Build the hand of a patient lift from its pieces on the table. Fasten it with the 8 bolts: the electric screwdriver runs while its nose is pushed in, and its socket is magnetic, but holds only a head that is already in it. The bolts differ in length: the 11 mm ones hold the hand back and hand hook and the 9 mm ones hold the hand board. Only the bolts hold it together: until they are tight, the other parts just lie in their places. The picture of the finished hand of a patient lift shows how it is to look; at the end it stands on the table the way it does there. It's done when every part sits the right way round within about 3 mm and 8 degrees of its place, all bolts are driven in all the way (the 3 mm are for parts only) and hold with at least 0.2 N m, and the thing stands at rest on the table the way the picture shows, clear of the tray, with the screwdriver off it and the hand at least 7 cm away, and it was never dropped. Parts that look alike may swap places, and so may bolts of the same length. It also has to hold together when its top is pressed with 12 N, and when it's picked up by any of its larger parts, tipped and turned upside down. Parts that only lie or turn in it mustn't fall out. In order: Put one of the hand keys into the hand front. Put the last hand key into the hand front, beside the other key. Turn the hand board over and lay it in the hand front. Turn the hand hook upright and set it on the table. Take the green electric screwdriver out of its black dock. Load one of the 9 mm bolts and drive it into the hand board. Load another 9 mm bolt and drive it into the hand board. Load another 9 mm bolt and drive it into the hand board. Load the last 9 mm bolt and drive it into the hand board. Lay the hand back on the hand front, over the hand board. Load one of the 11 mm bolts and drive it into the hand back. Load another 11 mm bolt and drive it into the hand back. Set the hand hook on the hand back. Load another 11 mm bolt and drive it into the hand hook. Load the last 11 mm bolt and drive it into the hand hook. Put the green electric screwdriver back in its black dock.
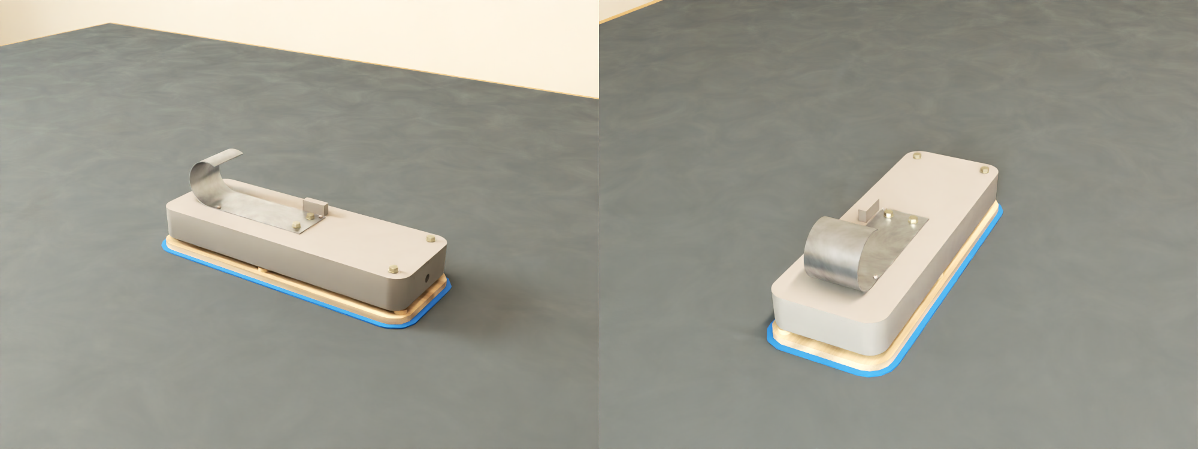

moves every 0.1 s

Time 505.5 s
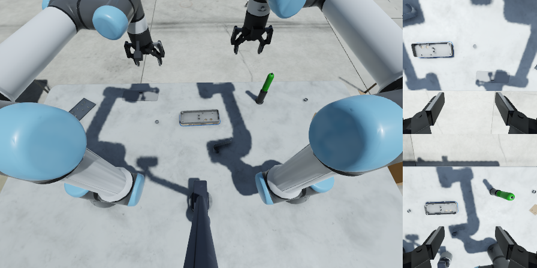C562 R546621409500600500600500502085 L444633406501600500400501498085

hold
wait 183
R501500500500500500460 L500501500500500500460
R508503501500503500460 L498509496500499500460
R518507502500506500460 L497520492500498500460
R531512503500509500474 L496532488500498500477
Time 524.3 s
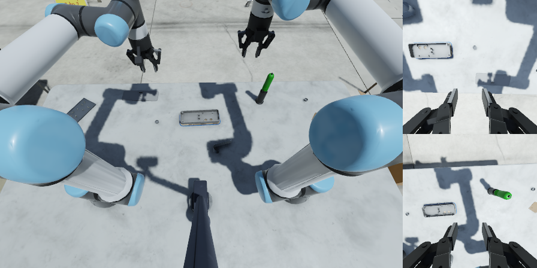C562 R551623409500600500600500496037 L443639404501600500400501496037

R542515505500513500500 L496541484500497500500
R549517505500515500500 L496546482501496500500
R553517505500516500500 L496549481501496500500
R552516505500515499500 L495551481500496500500
R551517505500515499500 L493551481500496501500
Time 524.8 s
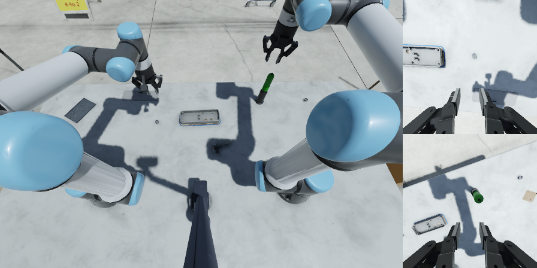C562 R578632412499600499595500468035 L441666394501600499401501489035

R550517504500516499500 L494550481501496501500
R551517504501516499500 L495550481501496500500
R550518506500516499500 L496548481501496500500
R549520507500516499500 L496545481501496500500
R548523507500516499500 L497535484500497500500
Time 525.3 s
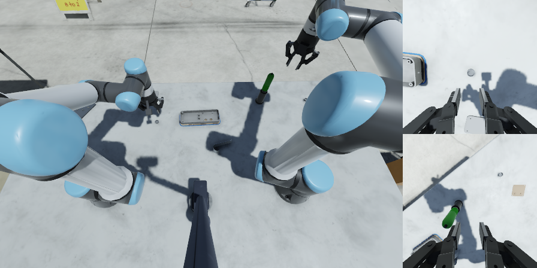C562 R605642415499600499581500441035 L438692384501600500402501482035

R545526506500516499500 L497523490
R541532504500516499500 L498512495
R535537502500515499500
R532540502500515499500
R533541503501516499500
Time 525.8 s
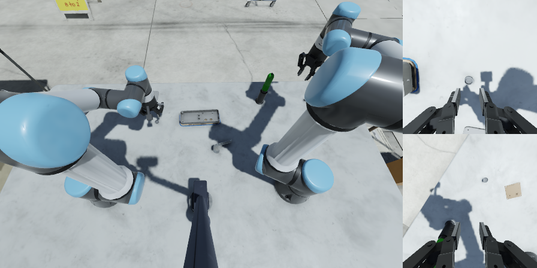C562 R624659417499600499562500422035 L437696382501600500402501481035

R533542502501516499500
R532542502500516499500
R531542501500515499500
R532543501501515499500
R532543501501515499500 L500500500500499500500
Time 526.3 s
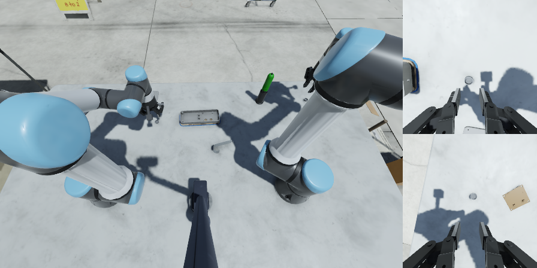C562 R644684418499600499534500406035 L437696382501600500402501481035

R531541502501515499500
R525533502500511499500
R517522503500507500500
R508511503501504499500
hold
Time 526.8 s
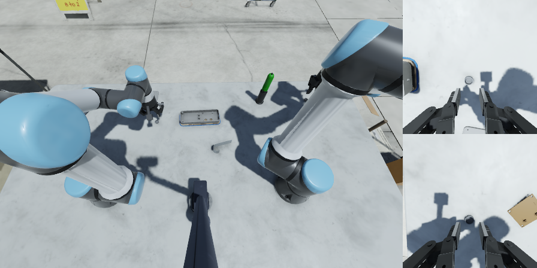C562 R653697419500600500519500402035 L437696382501600500402501481035

hold
R500500500500500500500
R500500500
hold
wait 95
L501501500
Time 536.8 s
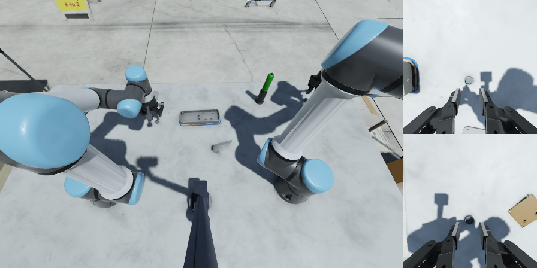C562 R653697419500600500519500402035 L437696382501600500402501481035

L501503499
L501505499
L501505499
L501505499
L500506499
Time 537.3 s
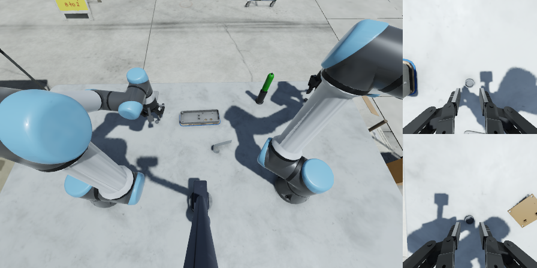C562 R653697419500600500519500402035 L438698382501600500402501481035

L500507500
L500507499
L501506499
L500505499
L500505499
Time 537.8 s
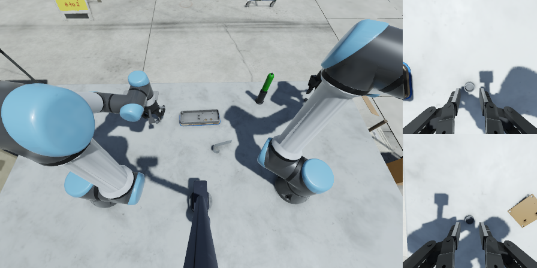C562 R653697419500600500519500402035 L438701381501600500402501481035

L500505500
L500505501
L500505500
L500505500
L500505500
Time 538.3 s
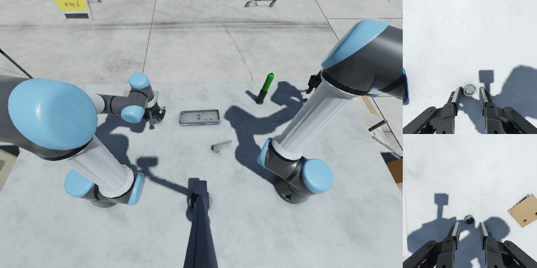C562 R653697419500600500519500402035 L438705381501600500402501481035

L500504500
L500503500
L500502500
L500502500
hold
